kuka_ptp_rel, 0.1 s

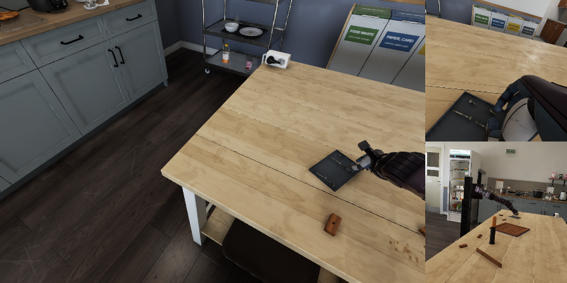R joints 75 57 -96 88 39 -43 105, 612 -290 800, 29 33 -90, 78 -62 2, 5, tips 15 27 91, 15 51 92, 6 36 62, -8 33 56, -18 33 50. Torso joints 584. Base. Head 16 47. Camera 127 20 1305, 65 19 -73, 28 -96 0

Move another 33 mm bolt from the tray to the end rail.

PTP_REL {A1 -0.95, A2 -0.74, A3 0.06, A4 -1.12, A5 -0.91, A6 0.76, A7 0.34}
GRIP(4.5)
